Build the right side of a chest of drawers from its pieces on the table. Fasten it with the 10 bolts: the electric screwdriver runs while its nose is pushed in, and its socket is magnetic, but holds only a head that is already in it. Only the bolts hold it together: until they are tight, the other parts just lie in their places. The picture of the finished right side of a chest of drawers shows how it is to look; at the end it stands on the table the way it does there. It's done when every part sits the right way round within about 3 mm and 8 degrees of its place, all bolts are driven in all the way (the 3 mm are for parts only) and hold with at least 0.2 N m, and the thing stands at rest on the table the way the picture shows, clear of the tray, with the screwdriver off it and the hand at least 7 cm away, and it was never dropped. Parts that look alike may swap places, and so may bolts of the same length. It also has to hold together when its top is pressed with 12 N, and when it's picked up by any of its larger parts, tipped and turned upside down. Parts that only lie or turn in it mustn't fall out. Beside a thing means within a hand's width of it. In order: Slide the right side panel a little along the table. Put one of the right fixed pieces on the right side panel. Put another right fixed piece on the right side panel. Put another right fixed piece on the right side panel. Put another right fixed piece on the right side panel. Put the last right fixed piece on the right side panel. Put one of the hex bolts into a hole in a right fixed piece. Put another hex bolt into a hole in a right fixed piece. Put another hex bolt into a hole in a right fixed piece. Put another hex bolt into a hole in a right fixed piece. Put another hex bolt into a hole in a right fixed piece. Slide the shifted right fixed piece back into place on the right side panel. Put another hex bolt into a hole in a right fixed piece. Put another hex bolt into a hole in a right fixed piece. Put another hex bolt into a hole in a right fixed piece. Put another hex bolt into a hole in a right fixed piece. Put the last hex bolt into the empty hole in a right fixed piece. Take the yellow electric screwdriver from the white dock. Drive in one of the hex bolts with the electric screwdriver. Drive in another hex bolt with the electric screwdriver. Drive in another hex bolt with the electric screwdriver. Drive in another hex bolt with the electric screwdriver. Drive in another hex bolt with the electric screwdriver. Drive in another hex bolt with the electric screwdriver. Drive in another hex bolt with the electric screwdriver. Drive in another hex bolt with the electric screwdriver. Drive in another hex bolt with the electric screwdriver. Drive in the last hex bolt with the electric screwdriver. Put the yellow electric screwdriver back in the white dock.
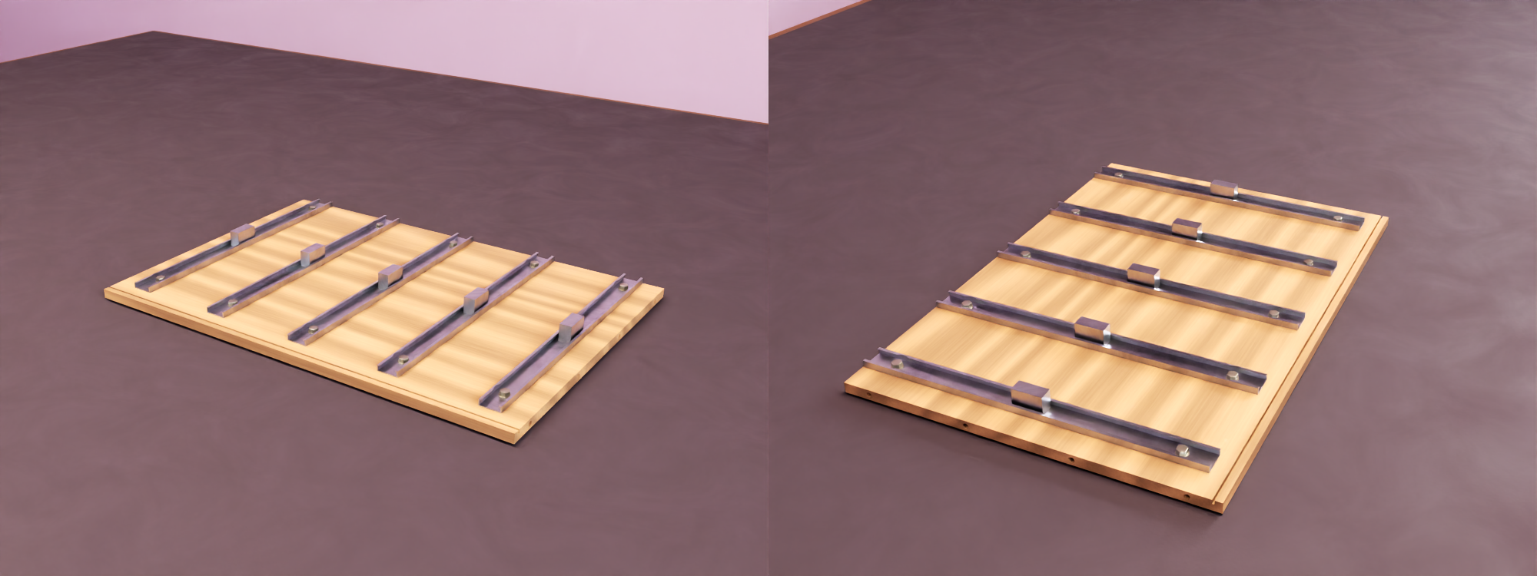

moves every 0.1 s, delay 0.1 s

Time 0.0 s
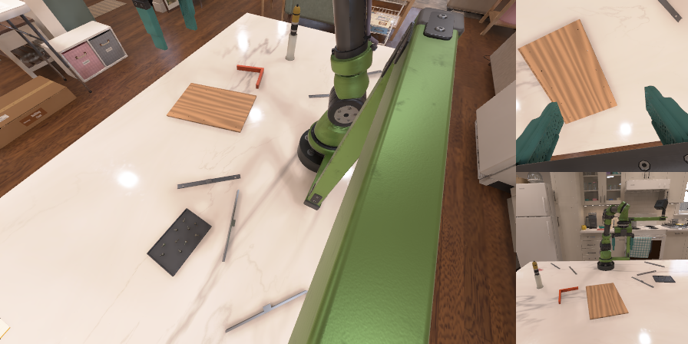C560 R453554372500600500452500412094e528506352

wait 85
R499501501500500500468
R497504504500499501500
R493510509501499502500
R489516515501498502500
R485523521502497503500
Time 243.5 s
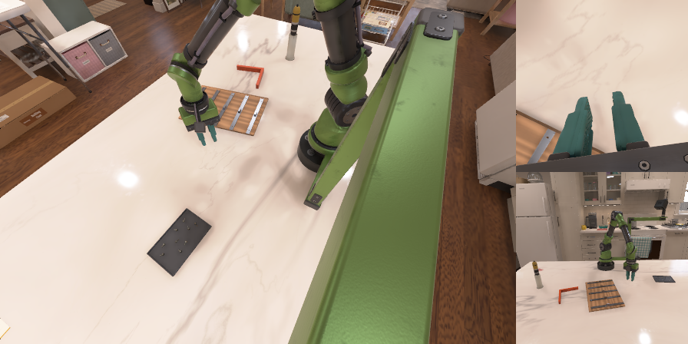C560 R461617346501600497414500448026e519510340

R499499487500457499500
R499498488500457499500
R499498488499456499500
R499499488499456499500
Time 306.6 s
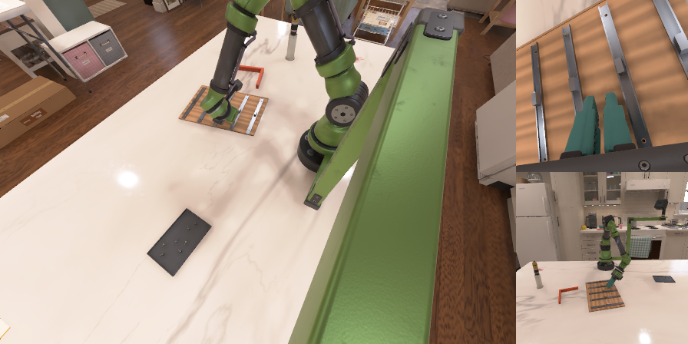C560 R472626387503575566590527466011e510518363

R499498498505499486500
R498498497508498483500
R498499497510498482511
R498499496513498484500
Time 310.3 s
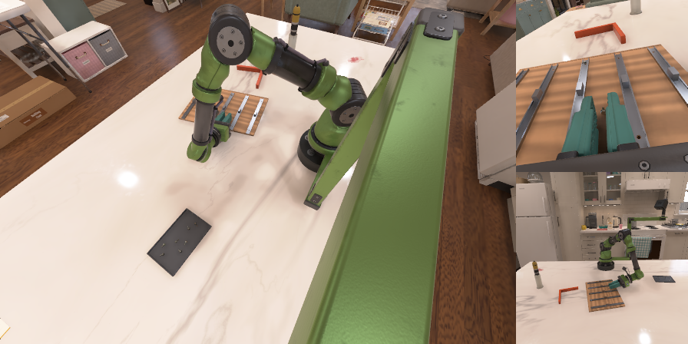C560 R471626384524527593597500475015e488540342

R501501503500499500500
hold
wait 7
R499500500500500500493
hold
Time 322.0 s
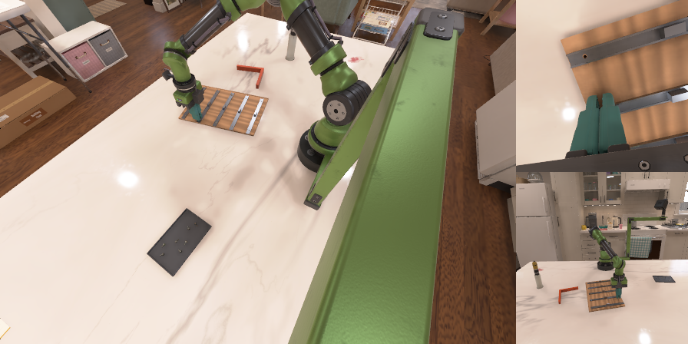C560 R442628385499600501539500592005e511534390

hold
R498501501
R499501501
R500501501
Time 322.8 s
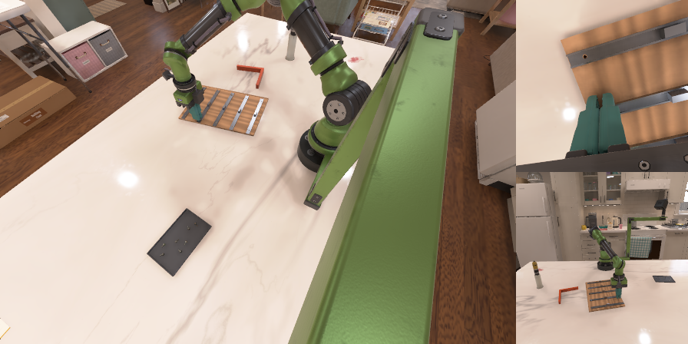C560 R442628385498600501539500592005e511534390

R501502500
R501502500500503499500
R501502501500508499500
R501503501500516500500
R502503502500525500500
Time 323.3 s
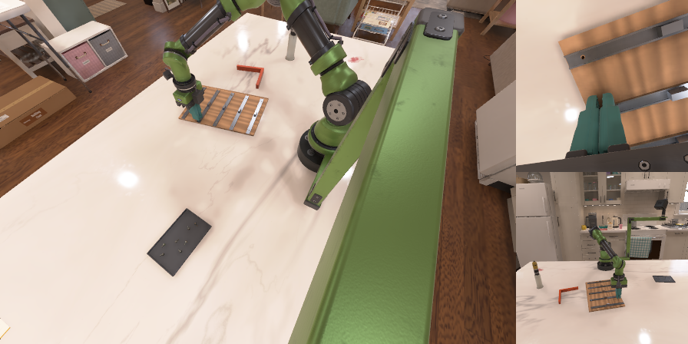C560 R442628385499600501546500589005e511534390

R502503502500532500500e499499498
R503503502500537500500
R503503502500539500500
R503503502500540499500
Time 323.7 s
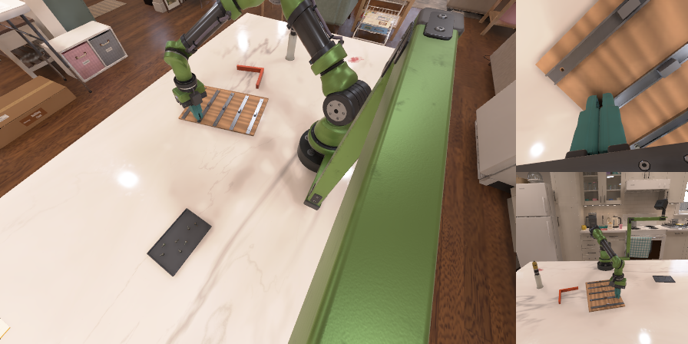C560 R443628386499600501582501557005e511532388

R503503502500540499500
R503503501501540500500
R503503500501540500500
R503503500501540500500
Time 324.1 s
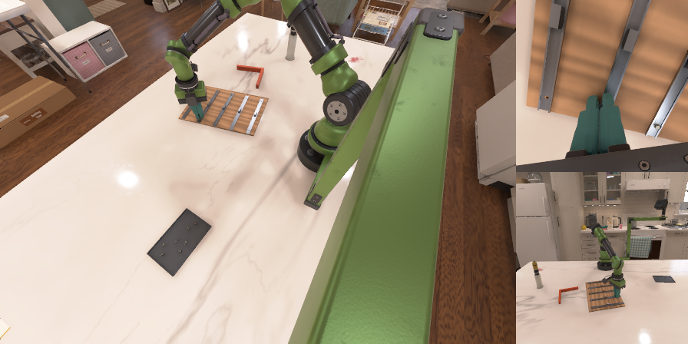C560 R444628387500600501599500510005e510530386

R503503499500540500500
R503502499500540500500e499497495
R503502498501539500500
R503503498501540500500
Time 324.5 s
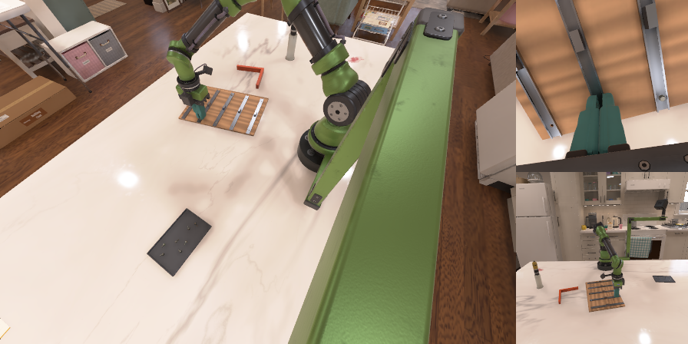C560 R446628386501600501589500454005e510528383

R502503497500540500500
R502503497500540500500
R501502497500540500500
R501502497500540500500
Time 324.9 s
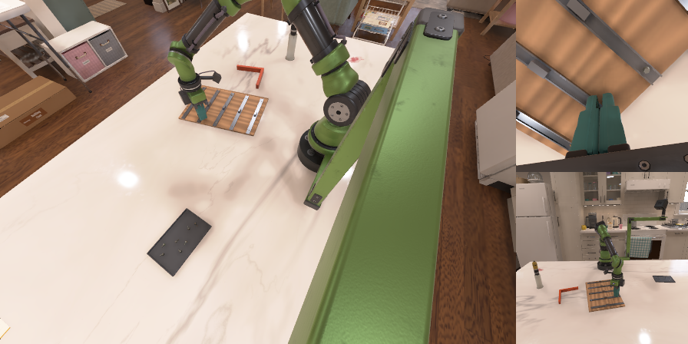C560 R447628385501600501543500410005e509526378

R500502497500540500500
R499502497500540500500
R498502497500539500500
R498502497501539500500
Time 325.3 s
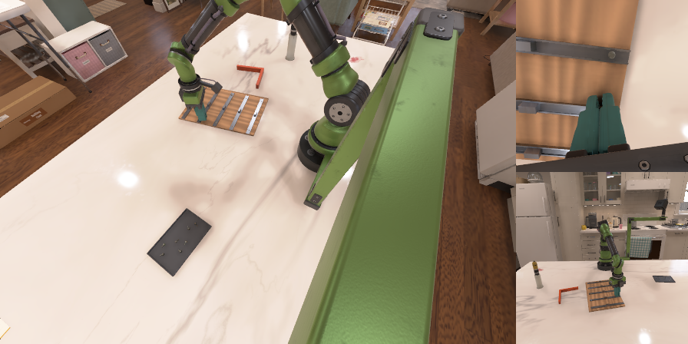C560 R447628384501600500493500400005e508525375

R498501497501540500500
R498501498500540500500
R497502498500540500500e497500494
R497502498500540500500
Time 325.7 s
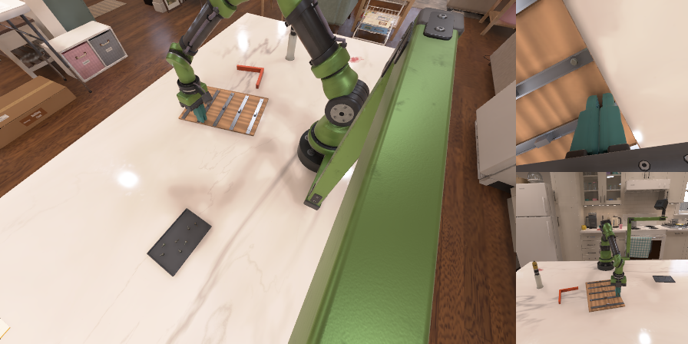C560 R447628382501600499434500425005e506524369

R496502498501540500500
R496502498501540500500
R495502499500540500500
R495502500500539501500
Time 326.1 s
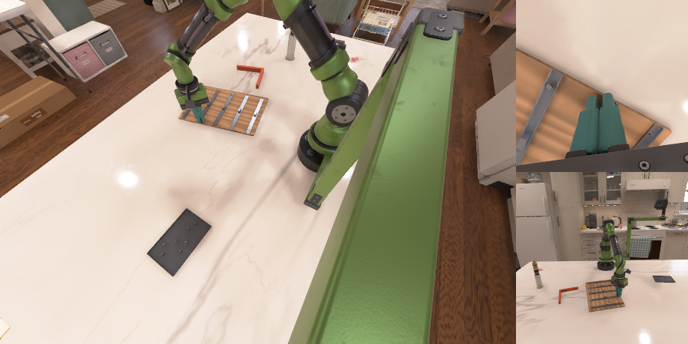C560 R445628381501600499404501474005e504524365

R496502501500539501500
R496502501501540501500
R496502502501540500500
R497503502500540500500
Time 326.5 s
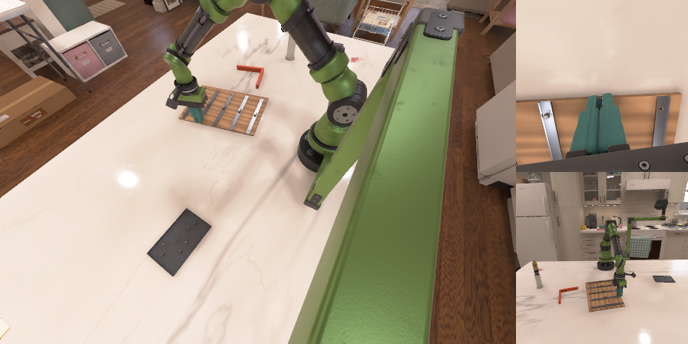C560 R444628381500600499405500531005e502524361

R497503502500540500500
R497503502500539500500
R497503502500539500500
R498503503500540500500
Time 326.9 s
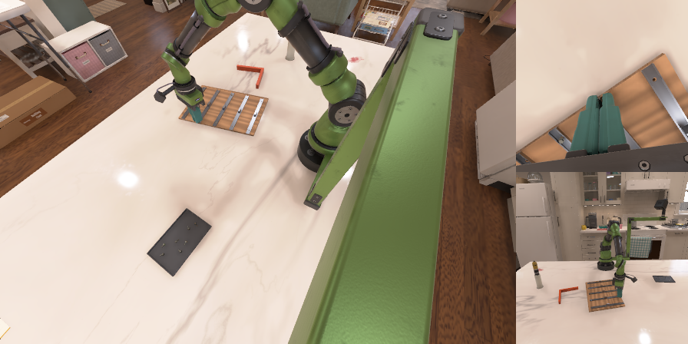C560 R442628382499600499437500578005e500525357

R498503503501540500500
R499503504501540500500
R500503504500540500500e496503493
R500503503500539500500
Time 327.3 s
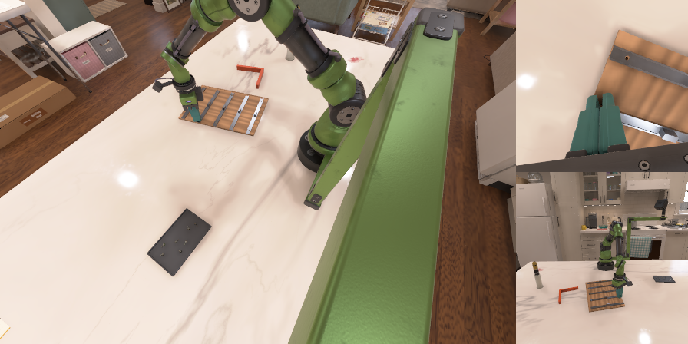C560 R442628383499600500490500600005e498527353

R501502503500538500500
R501502503501537500500
R501502502500534500500
R502502502500529500500e494506488
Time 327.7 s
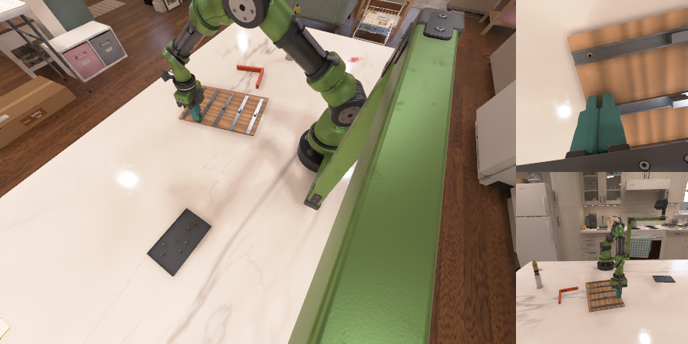C560 R442628385498600500538500593005e497528350

R502502502500525500500e493508483
R502502501501524499500e491511479
R502502501500522499500e492512480
R501501501500518500500e493511483
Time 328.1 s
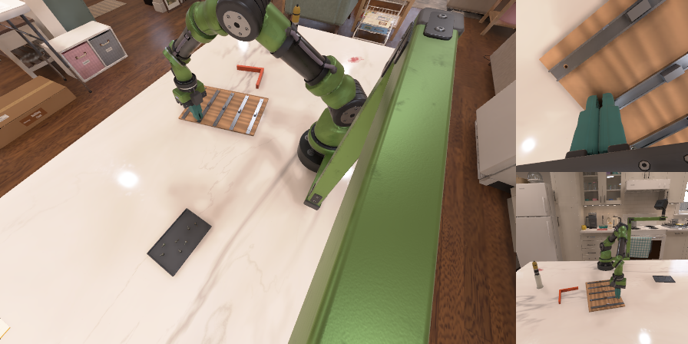C560 R443628386499600501571500571005e495531343

R501501500500511500500
Re496506491
R500501499
hold
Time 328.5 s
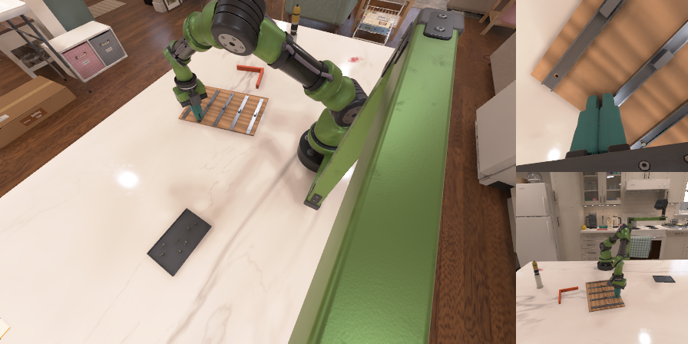C560 R443628386499600501582501557005e492534337

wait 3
R500501499500500500514
R500501499500500500508
hold
hold
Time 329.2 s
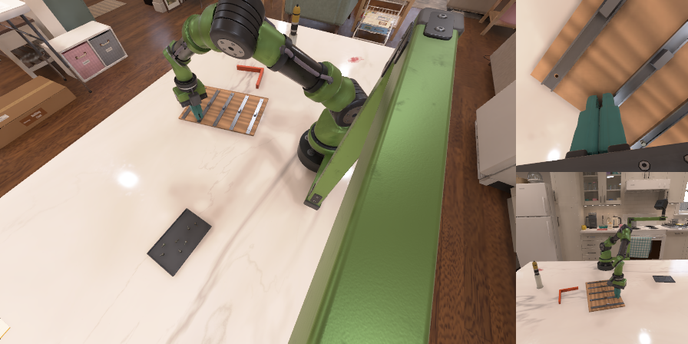C560 R443628386499600501582500557005e492534337

hold
hold
hold
R500499500
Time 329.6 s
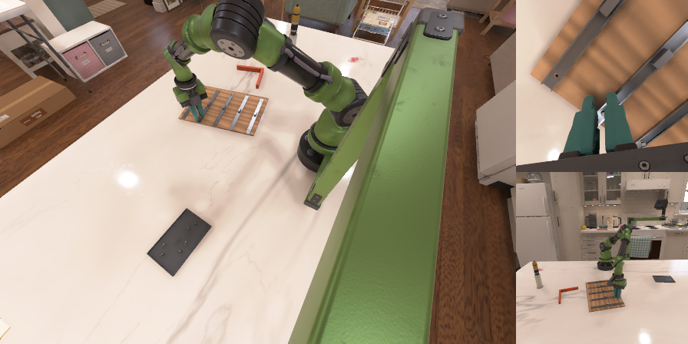C560 R443628386499600501582500557013e492534337

R500498500e499502496
R501495498
R504493495e503498490
R506491492e504497486
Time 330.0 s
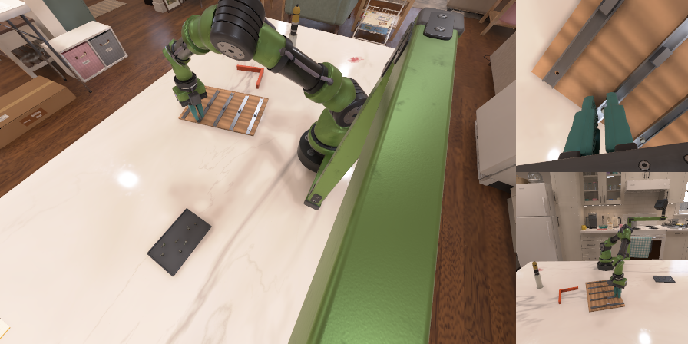C560 R444627385499600501582500557013e493534335

R507492488e504499482
R506494489
R505496493e502500488
R503498497
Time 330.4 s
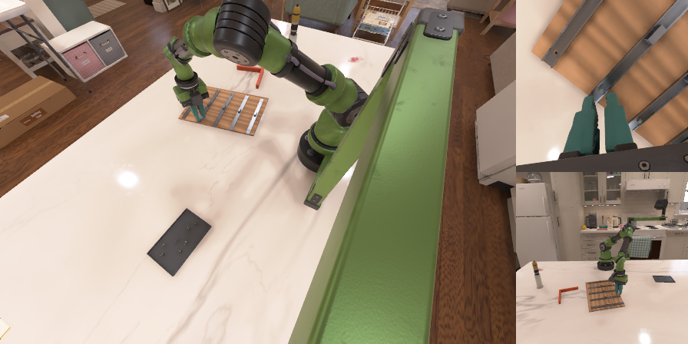C560 R446624381499600501582501557013e494533330

hold
hold
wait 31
R500498498500499500513
R500496495500496500500
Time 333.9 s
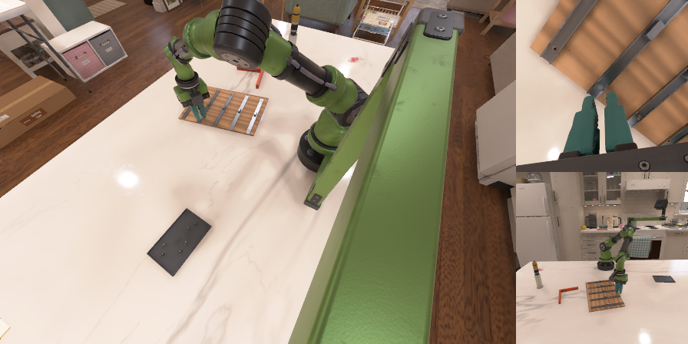C560 R447624381499600501582500557013e495534328

R499495489500491500500
R498494481500482500500
R498492470500473500500
R499491460500465500500
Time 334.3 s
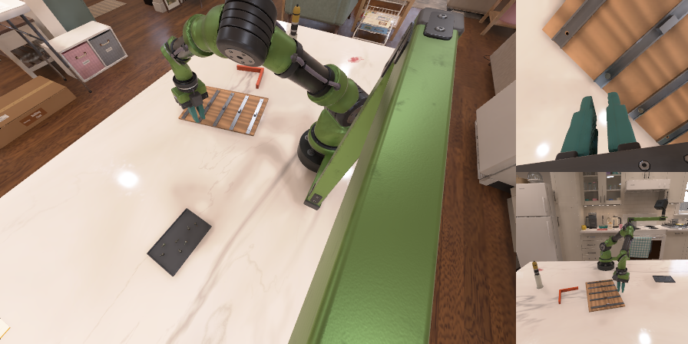C560 R446622376499600501573500569023e497531326

R500492452500461500500e522479492
R502493450500459500500e525474503
R503492449500460501500e525474512
R503492448500462502500e523477514
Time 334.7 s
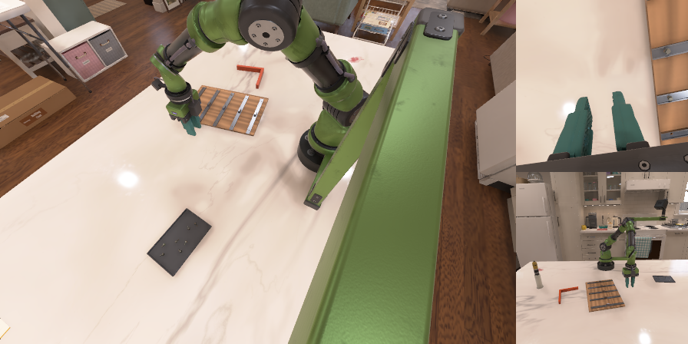C560 R446618357498600500526500597026e506522324

R502493447500464502500e518483512
R502496447499466502500
R502498448498469503500e508494502
R504499447498471503500
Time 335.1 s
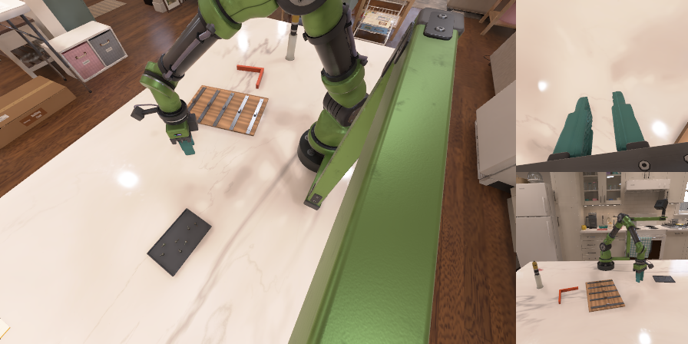C560 R447616332495600498466500594026e515514328

R505499448498473504500e506496501
R505501448497475504500
R504502449496478504500
R504504446495480504500e497503497
